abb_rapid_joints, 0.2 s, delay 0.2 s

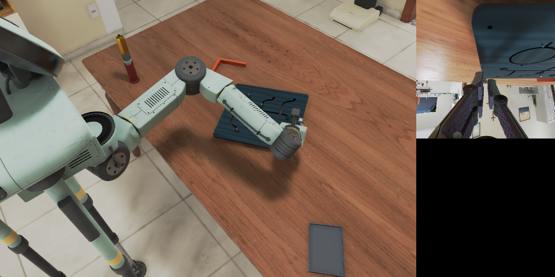R joints -18 96 106 101 -42 -100 63, 837 -143 71, 70 47 -54, -55 84 1, 6. Torso joints 618. Base. Camera 178 -699 1014, 31 57 -76, 80 -58 -11
MoveAbsJ [-17.9,96.3,106.1,100.6,-42.4,-100.5,62.6], vmax, fine, tool0;
g_MoveTo 6.1;
Set_torso [617.8];
Set_base [0.0,0.0,0.0];

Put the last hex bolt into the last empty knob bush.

MoveAbsJ [-26.6,94.3,91.1,90.4,-65.7,-92.5,83.6], vmax, fine, tool0;
g_MoveTo 0.3;
